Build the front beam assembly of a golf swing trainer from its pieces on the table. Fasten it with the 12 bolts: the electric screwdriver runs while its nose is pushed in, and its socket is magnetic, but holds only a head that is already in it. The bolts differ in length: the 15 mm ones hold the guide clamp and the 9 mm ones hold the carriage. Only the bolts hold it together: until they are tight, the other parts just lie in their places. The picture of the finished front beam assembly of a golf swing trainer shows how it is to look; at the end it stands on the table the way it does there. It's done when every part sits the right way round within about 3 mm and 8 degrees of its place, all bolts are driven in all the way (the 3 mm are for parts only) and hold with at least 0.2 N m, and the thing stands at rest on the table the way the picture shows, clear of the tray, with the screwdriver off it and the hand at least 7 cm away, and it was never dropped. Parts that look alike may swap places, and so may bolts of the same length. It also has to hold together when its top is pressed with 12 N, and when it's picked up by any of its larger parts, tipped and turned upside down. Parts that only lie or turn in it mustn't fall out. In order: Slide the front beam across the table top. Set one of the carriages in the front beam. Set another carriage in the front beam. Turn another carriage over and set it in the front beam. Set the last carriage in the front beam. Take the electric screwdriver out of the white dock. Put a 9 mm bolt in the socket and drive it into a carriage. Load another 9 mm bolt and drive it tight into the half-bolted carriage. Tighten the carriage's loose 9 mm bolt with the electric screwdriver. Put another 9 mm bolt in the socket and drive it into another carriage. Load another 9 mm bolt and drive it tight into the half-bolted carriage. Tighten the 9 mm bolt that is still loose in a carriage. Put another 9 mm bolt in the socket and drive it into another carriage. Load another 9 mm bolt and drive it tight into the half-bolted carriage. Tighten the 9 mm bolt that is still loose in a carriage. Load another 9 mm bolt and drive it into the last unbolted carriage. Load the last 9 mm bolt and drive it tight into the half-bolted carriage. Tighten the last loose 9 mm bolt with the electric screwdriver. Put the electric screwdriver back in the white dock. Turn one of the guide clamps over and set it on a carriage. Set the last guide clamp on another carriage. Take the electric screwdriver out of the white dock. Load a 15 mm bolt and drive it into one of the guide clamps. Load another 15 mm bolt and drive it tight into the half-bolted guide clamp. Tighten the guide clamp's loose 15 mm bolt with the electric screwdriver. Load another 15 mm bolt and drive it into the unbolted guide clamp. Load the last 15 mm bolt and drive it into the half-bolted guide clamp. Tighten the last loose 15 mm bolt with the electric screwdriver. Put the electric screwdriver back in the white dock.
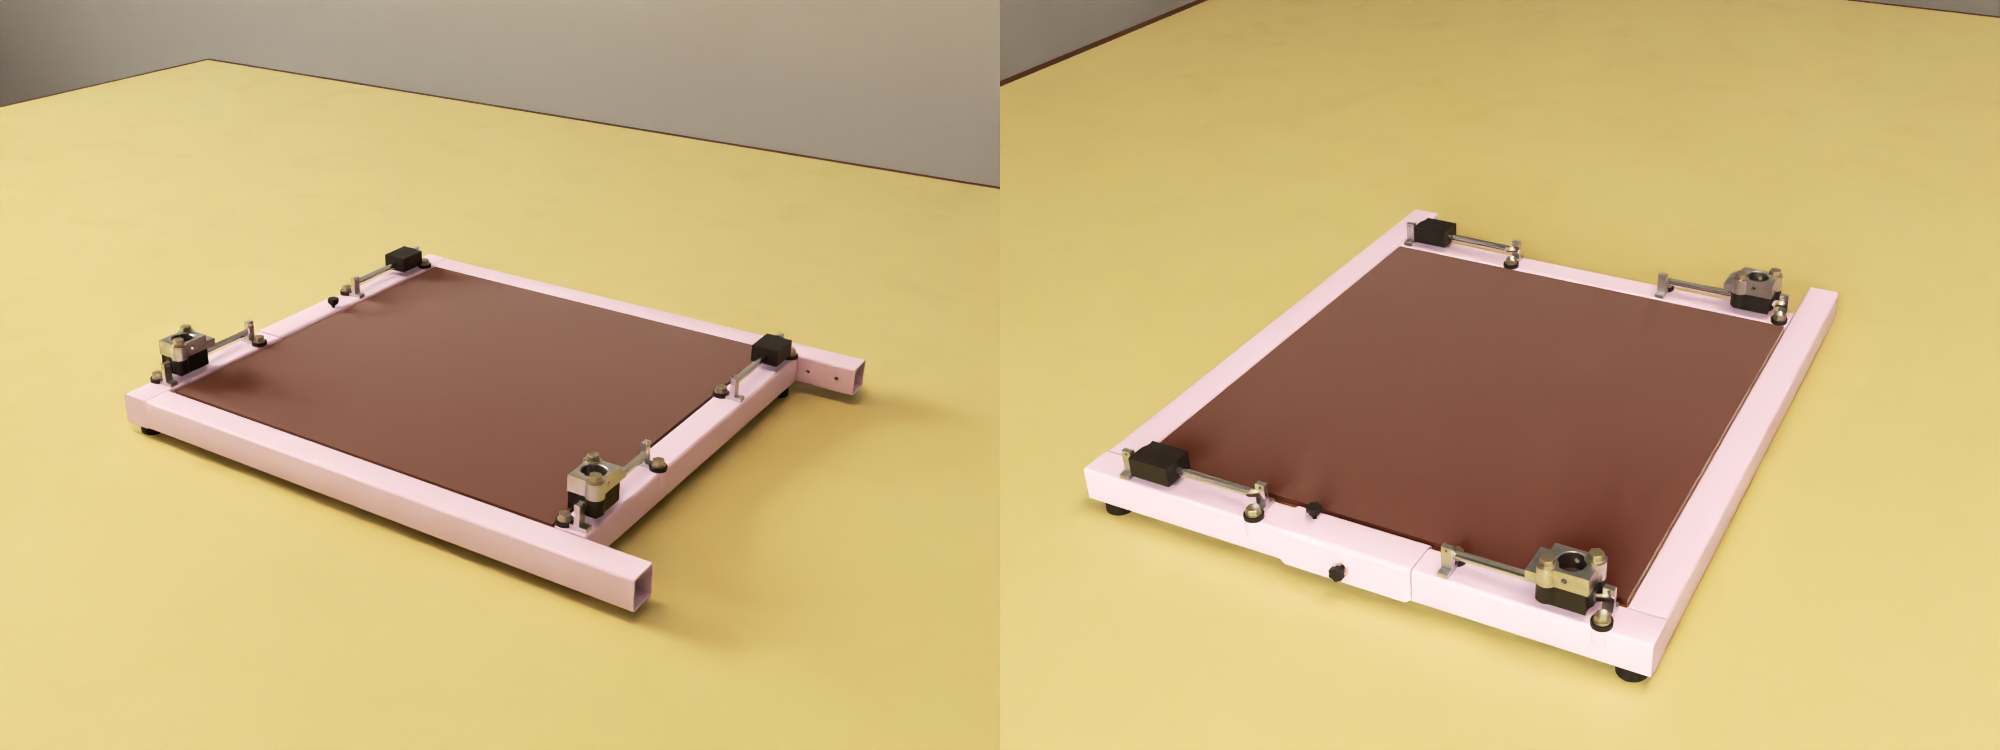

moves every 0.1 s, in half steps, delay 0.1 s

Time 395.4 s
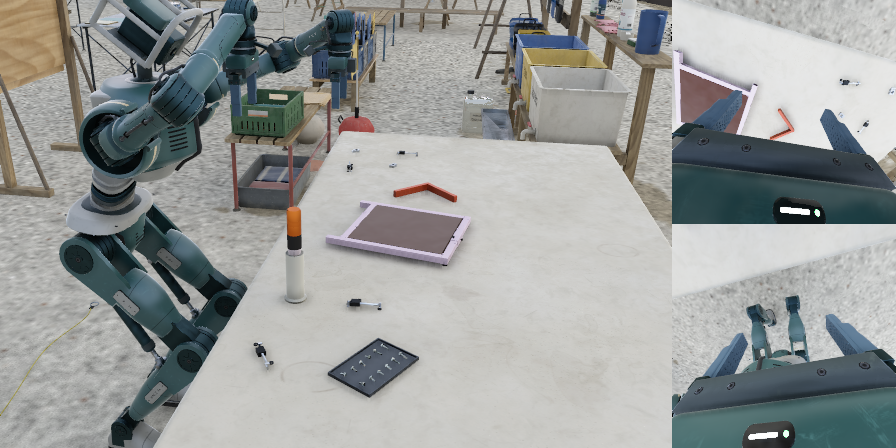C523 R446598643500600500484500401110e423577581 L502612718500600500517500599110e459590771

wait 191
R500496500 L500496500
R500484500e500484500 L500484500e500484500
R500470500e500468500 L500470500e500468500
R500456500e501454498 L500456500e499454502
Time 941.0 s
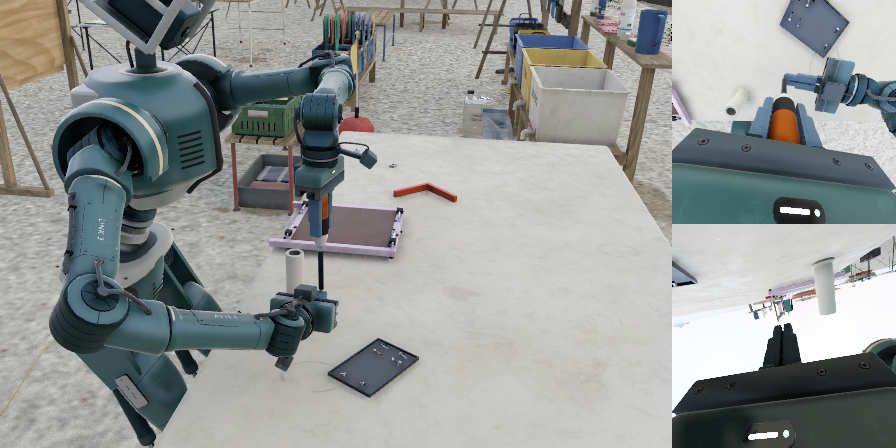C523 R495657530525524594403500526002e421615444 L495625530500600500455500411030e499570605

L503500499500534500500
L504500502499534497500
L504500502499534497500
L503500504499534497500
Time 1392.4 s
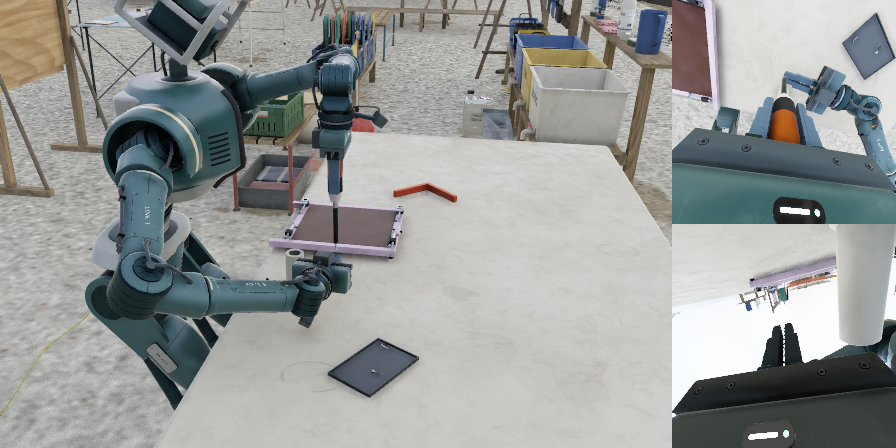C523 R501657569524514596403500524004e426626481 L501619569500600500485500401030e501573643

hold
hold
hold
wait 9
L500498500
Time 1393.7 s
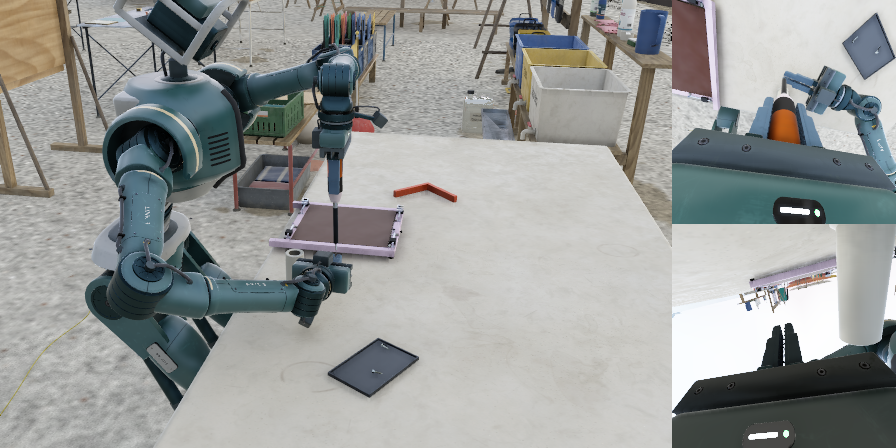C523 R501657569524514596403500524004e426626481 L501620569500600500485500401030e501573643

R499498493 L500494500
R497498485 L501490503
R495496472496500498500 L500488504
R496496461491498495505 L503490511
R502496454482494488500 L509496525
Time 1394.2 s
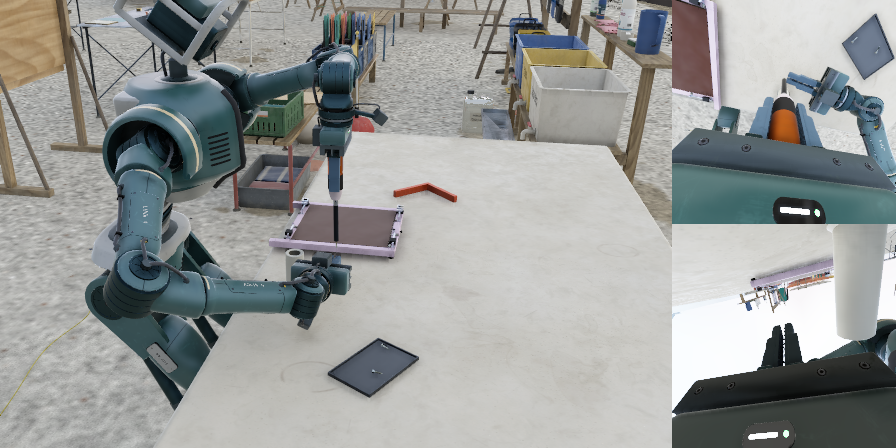C523 R501657565524516596403502524004e424623480 L501618569500600500485500401030e501572644

R513498446470492479500 L516502543
R522500439456488472500 L521506566
R528504431450484466500 L528506583
R532508429447478464500 L534506593
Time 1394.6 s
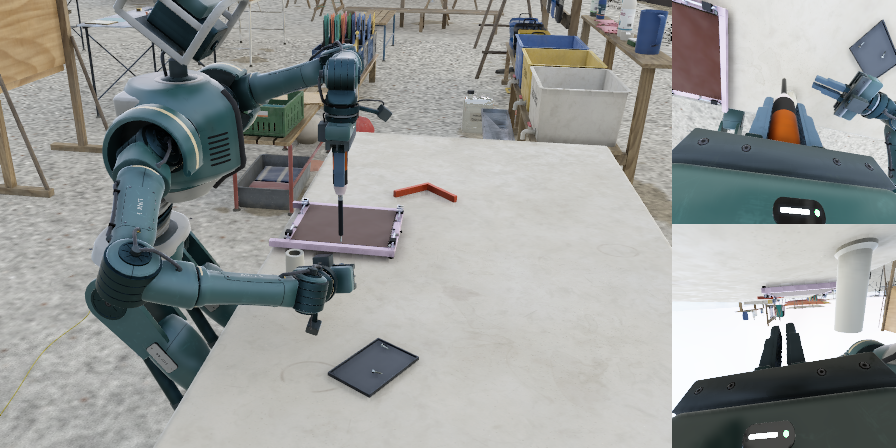C523 R505657550521540589404527511008e424616478 L506619583500600500485500401030e505573657

R532512429446474466500 L536506592
R533512431446472469500 L539508592
R530510432447468471500 L539508592
R530512432448464474500 L536510592
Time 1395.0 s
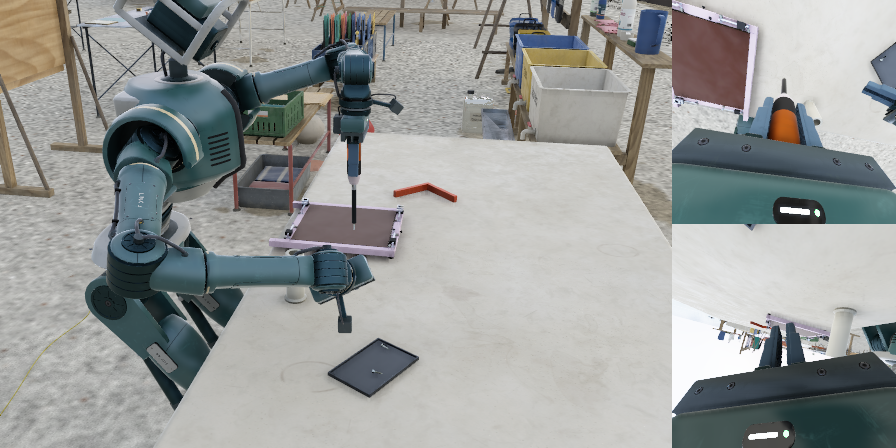C523 R510659537517564575413545481008e430614478 L513620600500600500485500401030e505576677

R530512428446462478500e539486508 L535510591
R530512428449460481500 L536510592
R529512429450458482500 L538508593
R529520434452456488500 L538506593
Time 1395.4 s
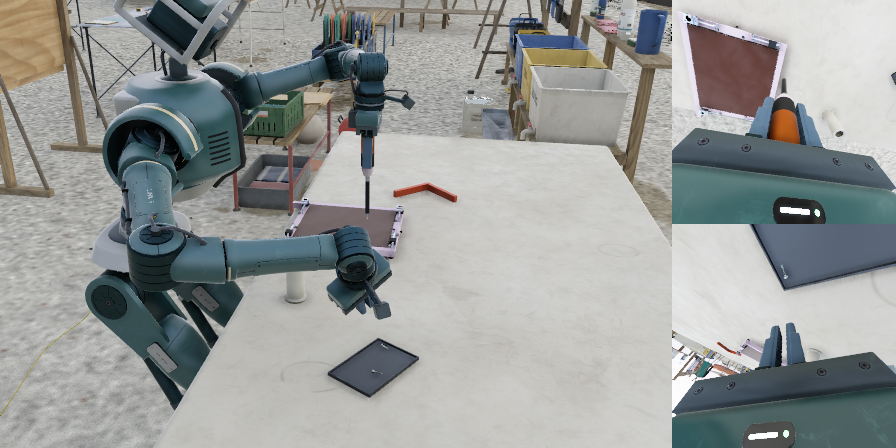C523 R518662520511588546435541436008e438612480 L522623623500600500485500401030e501580694

R527528437453454490500 L538504593
R523540440454452496500 L538506593
R520546442455452499500 L535508594
R517540452461458501500 L534508593
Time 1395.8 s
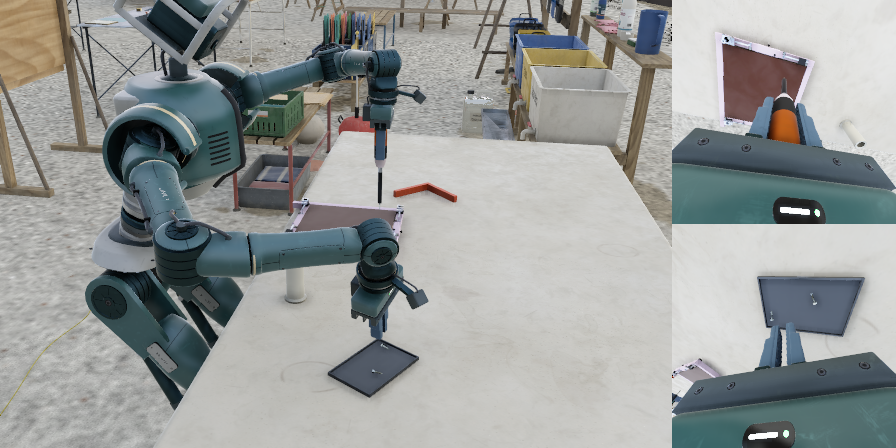C523 R522668508504598520460520410008e447612484 L529625640499600500485500401030e495583708

R514532462470466502500 L534506593
R510520473481478501500 L536508592
R506512485488488501500 L537510588e472506535
R503504495 L532510579
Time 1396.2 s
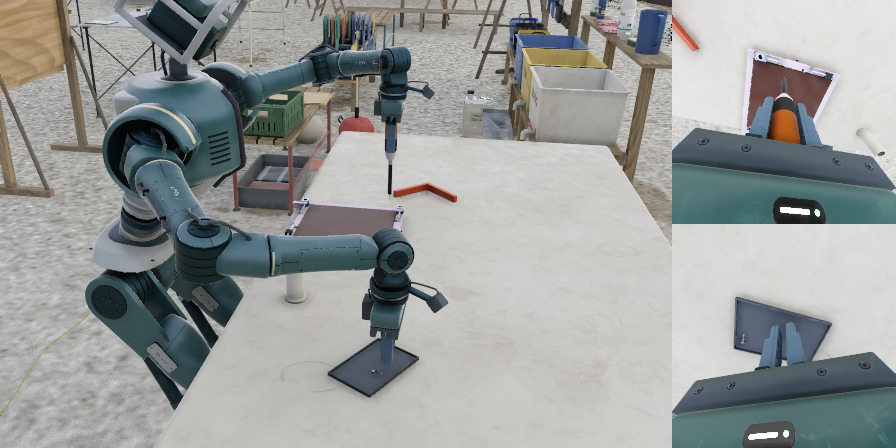C523 R525674500501600501481502402008e452613486 L537627660499600500485500401030e488586717

L526510566
R498500499500500500500 L516514545
L511514526
L505512512
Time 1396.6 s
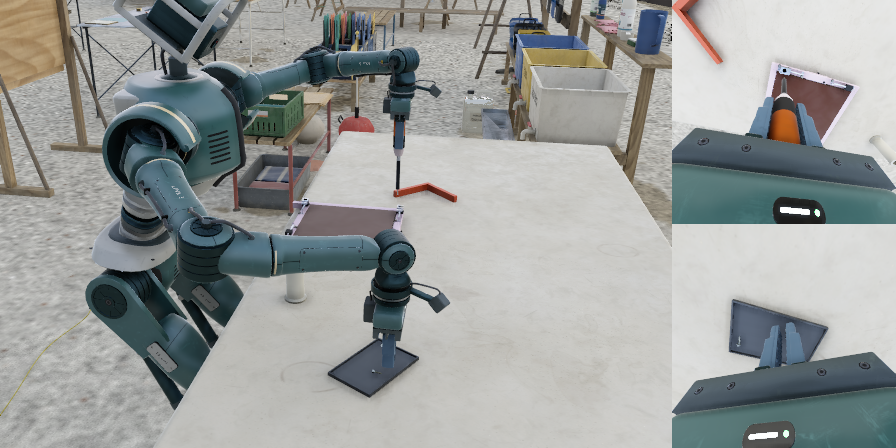C523 R525674500501600500482500402008e452612486 L542630673499600500485500401030e485588720

R500500500 L501506503
L498502499
hold
hold
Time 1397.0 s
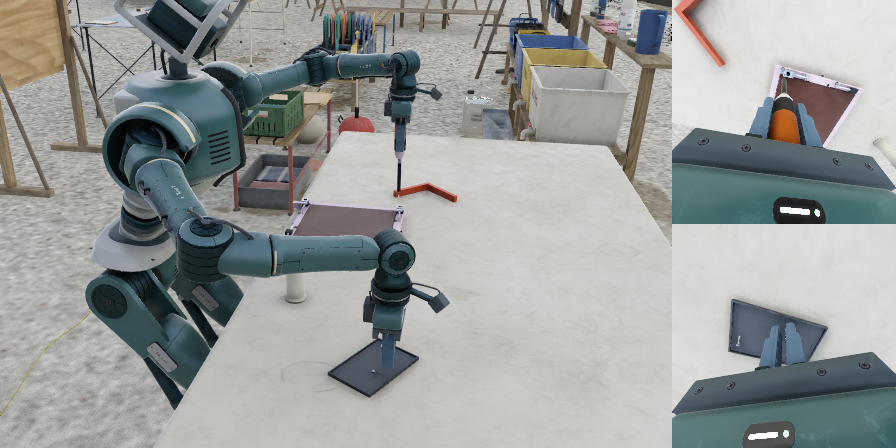C523 R525674500501600500482500402008e452612486 L542631674500600500485500401030e485588721

hold
hold
hold
hold
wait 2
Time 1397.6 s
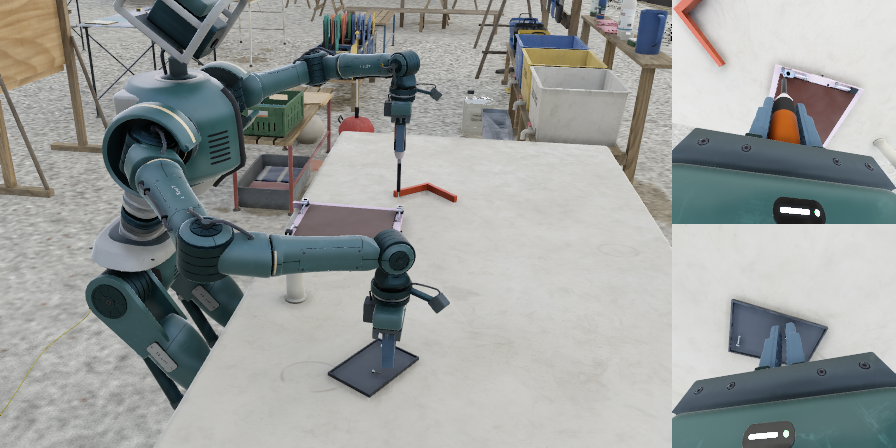C523 R525674500501600500482500402008e452612486 L542631674499600500485500401030e485588721

hold
hold
hold
hold
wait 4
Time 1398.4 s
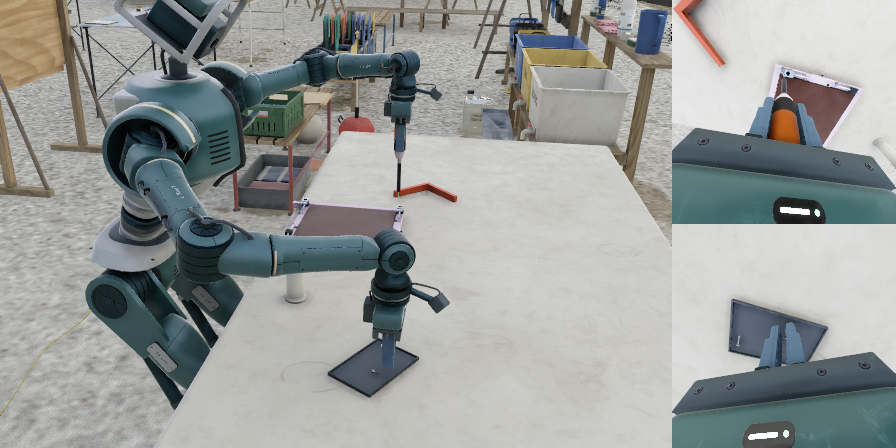C523 R525674500501600500482500402008e452612486 L542631674500600500485500401030e485588721

hold
hold
hold
hold
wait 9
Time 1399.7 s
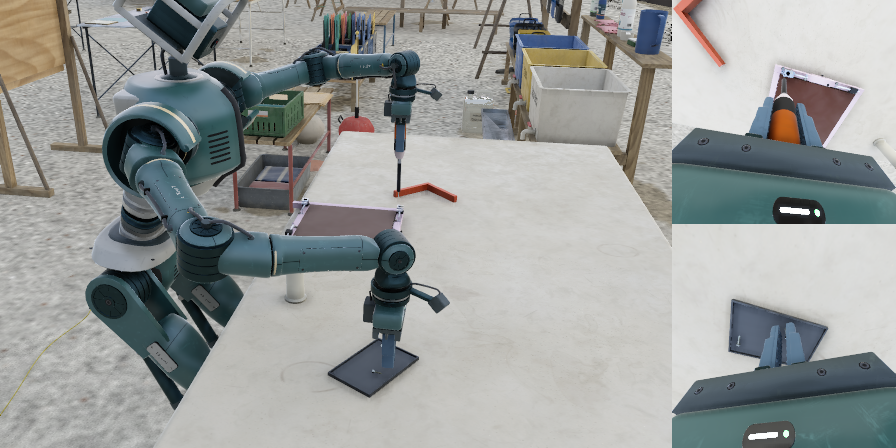C523 R525674500501600500482500402008e452612486 L542631674500600500485500401030e485588721

hold
hold
hold
hold
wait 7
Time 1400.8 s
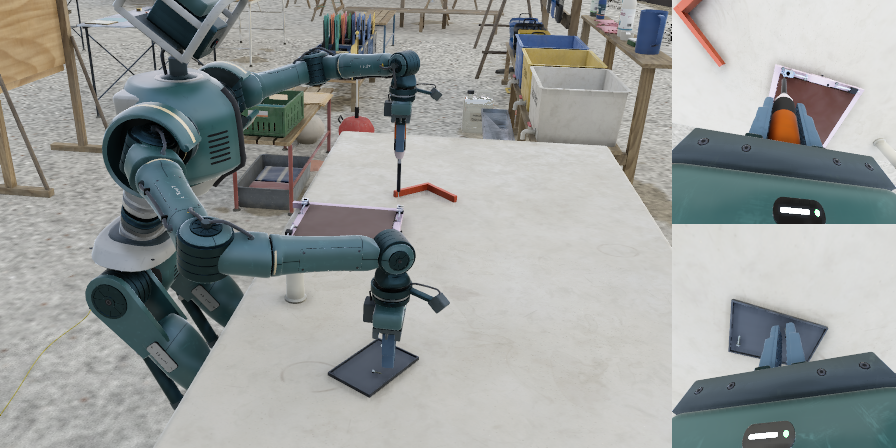C523 R525674500501600500482500402008e452612486 L542631674500600500485500401030e485588721

L501502498
L501506498
L503512499
L504516500
L503516499
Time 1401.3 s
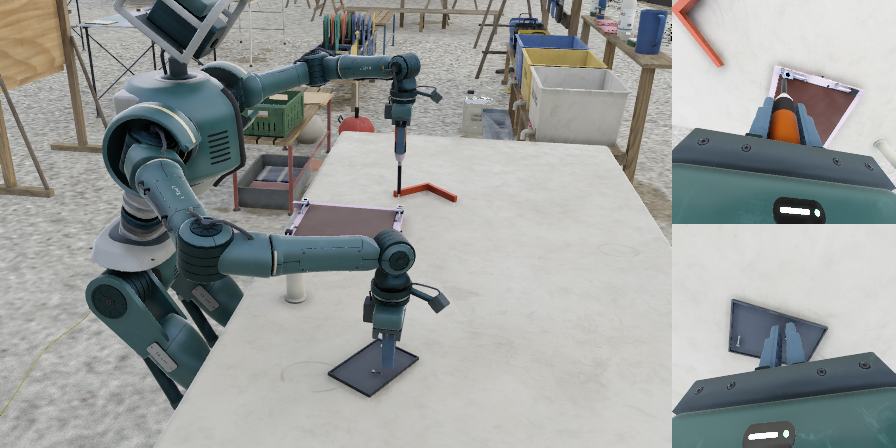C523 R525674500501600500482500402008e452612486 L543635674499600500485500401030e485589721

L501514498
L500510500
hold
hold
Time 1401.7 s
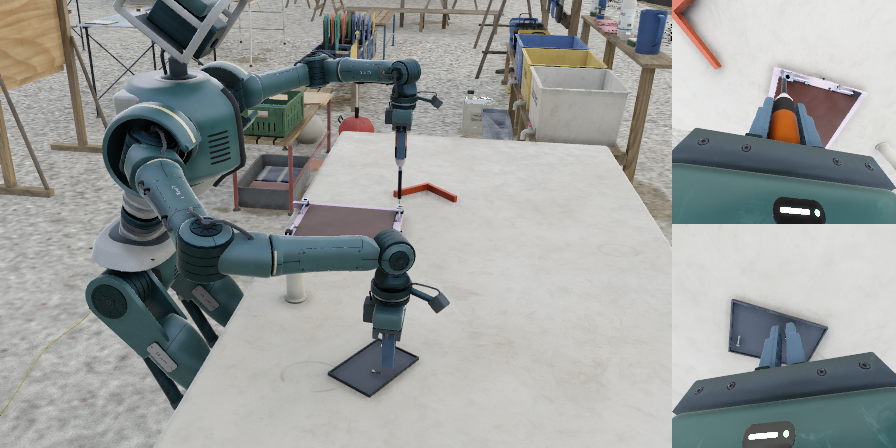C523 R525674500501600500482500402008e452612486 L543636674500600500485500401030e485590721

L500500500
hold
hold
hold
hold
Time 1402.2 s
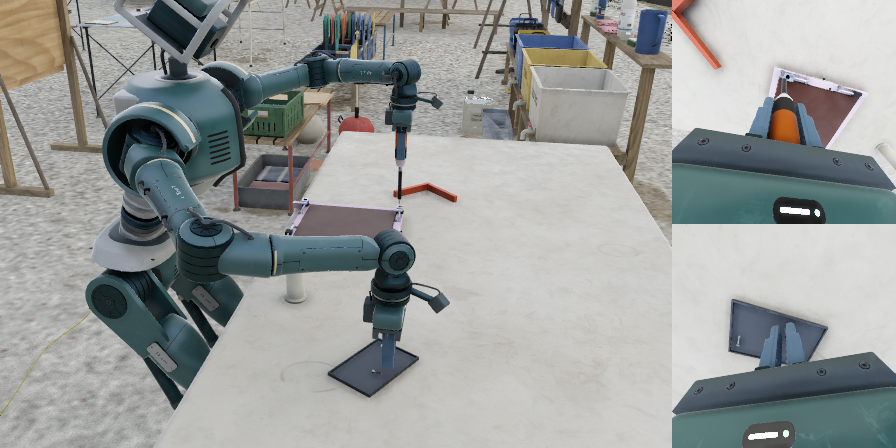C523 R525674500501600500482500402008e452612486 L543637674499600500485500401030e485590721

hold
L498502499
L498504499
hold
L500500500
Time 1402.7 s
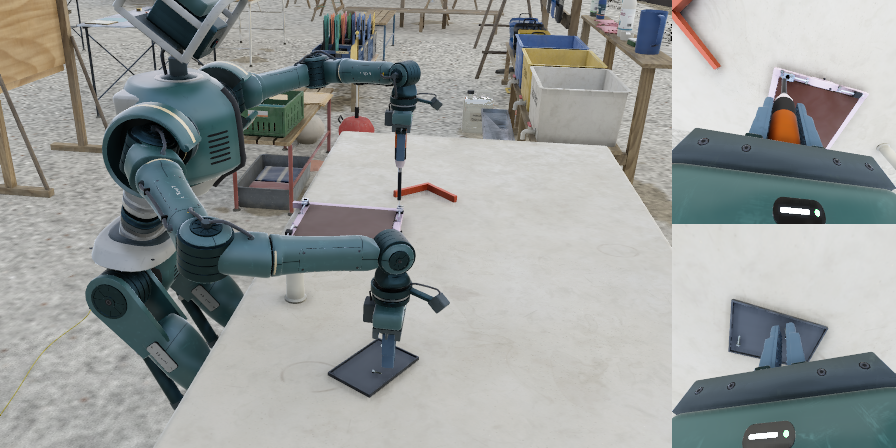C523 R525674500501600500482500402008e452612486 L543637673499600500485500401030e485590721

L500500500
L500502500
hold
L502500501
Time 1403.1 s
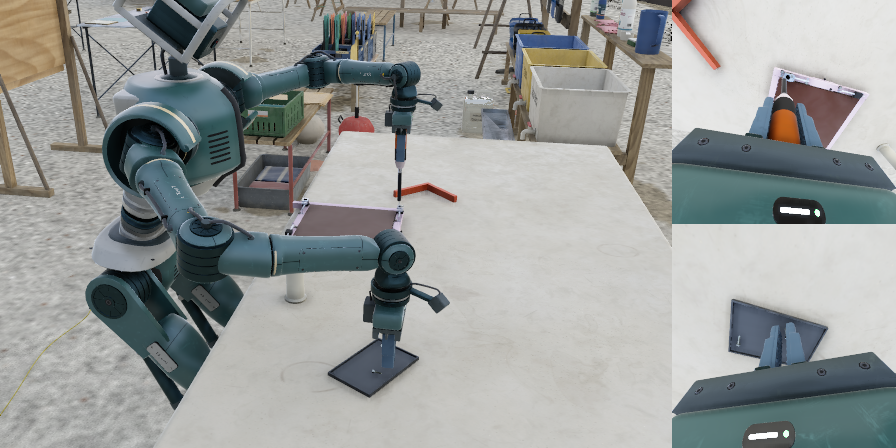C523 R525674500501600500482500402008e452612486 L543638674499600500485500401030e485591721

hold
L499500502
L497500501
L496500498
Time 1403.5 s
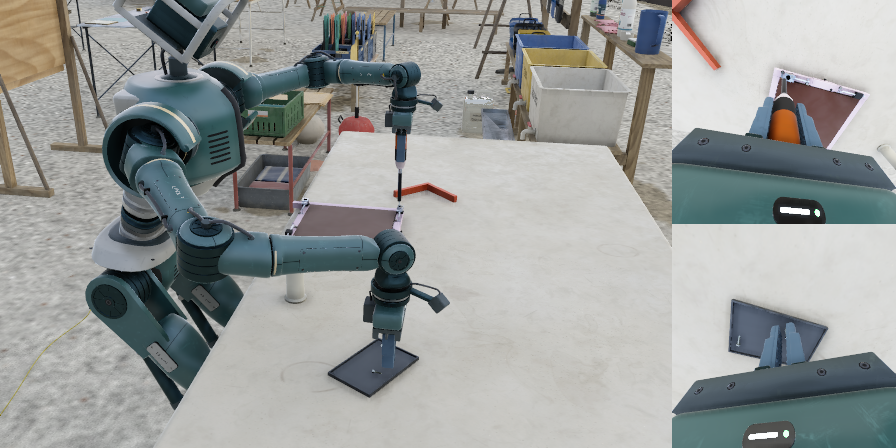C523 R525674500501600500482500402008e452612486 L543638674500600500485500401030e485591721

L497500496
L499502497
L501502498
L503502499
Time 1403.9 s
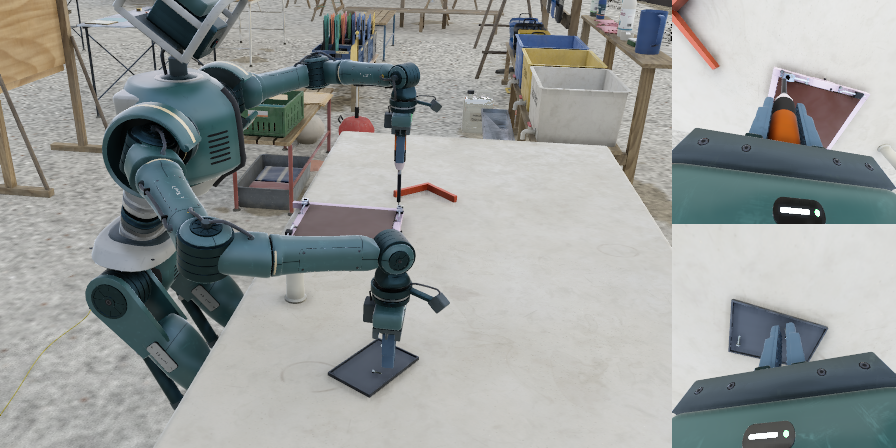C523 R525674500501600500482500402008e452612486 L542639673499600500485500401030e485591721

L502502501
hold
hold
hold
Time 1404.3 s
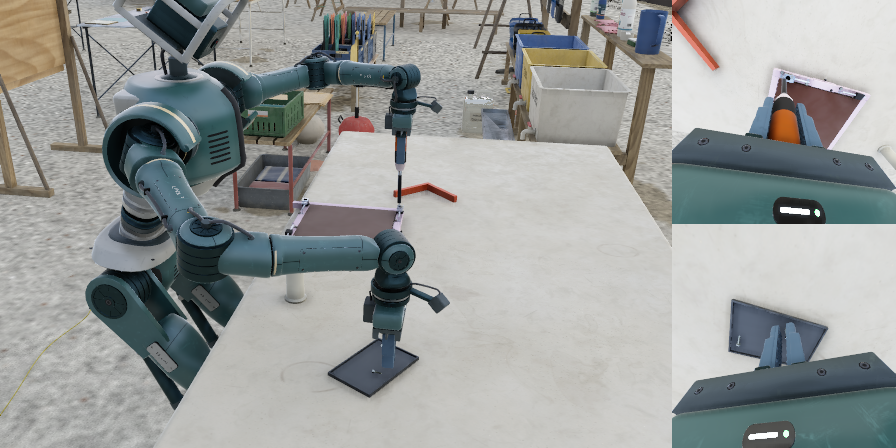C523 R525674500501600500482500402008e452612486 L543639673500600500485500401030e485591721

hold
hold
Le504546497
hold
